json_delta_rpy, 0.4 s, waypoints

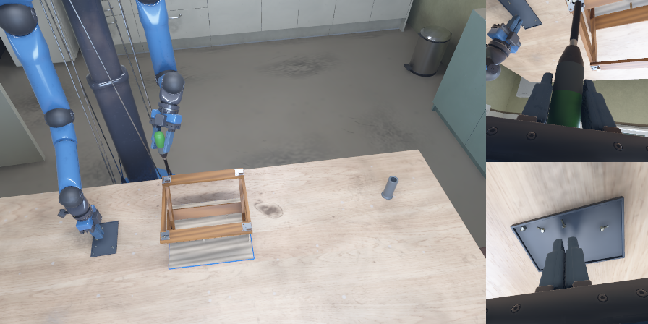R 472 -261 801, 11 9 -99, -91 40 -7, 6. L 472 54 1124, 42 -50 -76, 76 64 0, 38. Base. Camera 1428 -93 2051, -60 29 -74, 46 89 -3

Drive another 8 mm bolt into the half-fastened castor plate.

{"right": {"position": {"x": -22.0, "y": 8.1, "z": 3.3}, "rotation": {"roll": 0.9, "pitch": 2.7, "yaw": 33.4}, "grip": 0.09}, "left": {"position": {"x": -0.3, "y": -0.5, "z": 1.0}, "rotation": {"roll": -0.3, "pitch": 0.0, "yaw": 0.0}, "grip": 0.31}, "base": {"forward": -0.1, "left": 0.0, "turn_left": 0.0}}
